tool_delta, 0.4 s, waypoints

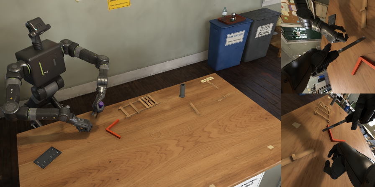R -430 1204 1215, -1 100 1, 97 0 25, 3, tips 17 34 106, 18 60 108, 7 43 74, -10 40 66, -21 39 59. L -290 1069 1228, 48 71 -51, 76 -5 65, 0, tips 64 -97 79, 21 -33 80, 5 -28 68, -11 -27 63, -29 -45 75. Base. Camera 2001, -3 59 80, 100 5 0

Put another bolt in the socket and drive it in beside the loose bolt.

R488428504500500464501t500500500i500500500m500501499r500500500l500500499 L479447427526489478500t500501501i500499497m500499497r500499497l500500499 B500500500
